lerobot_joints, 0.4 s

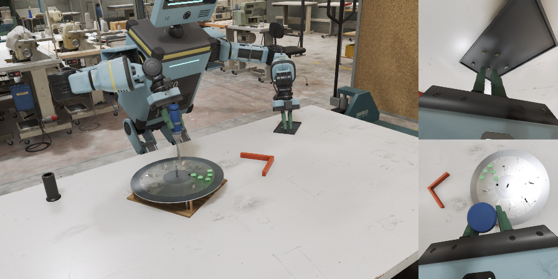R joints 127 72 -88 130 -109 79 -120, 497 -313 193, 50 0 -86, 0 -100 0, 34. L joints 106 56 -89 105 -106 63 -165, 550 260 23, 27 -19 -94, 60 80 1, 13. Torso joints 354. Base. Camera 1489 -1026 645, -69 60 -39, 67 74 -6
{"right_j1.pos": 127.4, "right_j2.pos": 71.5, "right_j3.pos": -87.9, "right_j4.pos": 129.5, "right_j5.pos": -108.8, "right_j6.pos": 79.4, "right_j7.pos": -120.2, "right_grip.pos": 31, "left_j1.pos": 105.7, "left_j2.pos": 56.4, "left_j3.pos": -88.6, "left_j4.pos": 105.4, "left_j5.pos": -106.2, "left_j6.pos": 63.2, "left_j7.pos": -165.1, "left_grip.pos": 12, "t1.pos": 353.9, "forward.pos": 0.0, "left.pos": 0.0, "turn_left.pos": 0.0}

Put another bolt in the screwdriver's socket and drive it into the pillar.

{"right_j1.pos": 127.2, "right_j2.pos": 71.6, "right_j3.pos": -88.0, "right_j4.pos": 129.3, "right_j5.pos": -109.0, "right_j6.pos": 79.1, "right_j7.pos": -120.4, "right_grip.pos": 0, "left_j1.pos": 110.6, "left_j2.pos": 48.7, "left_j3.pos": -89.2, "left_j4.pos": 97.6, "left_j5.pos": -99.0, "left_j6.pos": 77.6, "left_j7.pos": -166.6, "left_grip.pos": 11, "t1.pos": 353.9, "forward.pos": -0.1, "left.pos": 0.0, "turn_left.pos": 0.0}
